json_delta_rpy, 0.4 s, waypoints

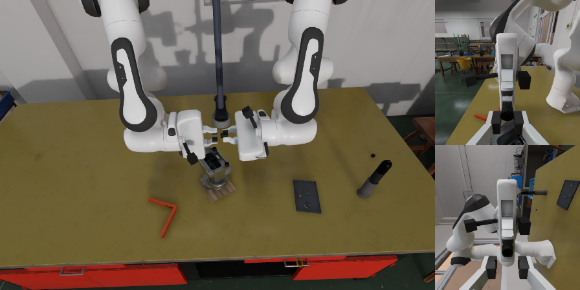R 431 -30 335, -1 100 0, 0 0 -100, 27. L 430 12 334, 0 -100 -1, -100 0 0, 16. Camera 969 -6 884, -67 -2 -74, 2 100 -4

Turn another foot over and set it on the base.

{"right": {"position": {"x": 0.9, "y": 13.2, "z": -0.5}, "rotation": {"roll": 0.4, "pitch": 0.2, "yaw": -0.3}}, "left": {"position": {"x": 0.1, "y": -0.2, "z": 0.1}, "grip": 0.00}}
